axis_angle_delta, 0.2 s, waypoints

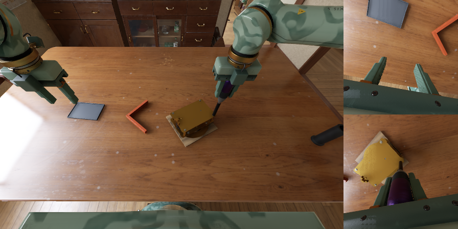R 484 -177 204, 0 1 -100, 0 -100 -1, 34. L 441 337 222, 0 0 -100, 0 -100 0, 60. Base. Head 0 55. Camera 167 0 532, 57 0 -82, 0 -100 0

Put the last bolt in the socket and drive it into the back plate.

right position: 0.0 0.0 -0.6; rotation: -0.65 0.18 -0.74 0.8; gripper: 0.0
left position: 0.1 0.0 0.0; rotation: -0.99 -0.12 0.00 0.5
base: 0.0 0.0 0.0
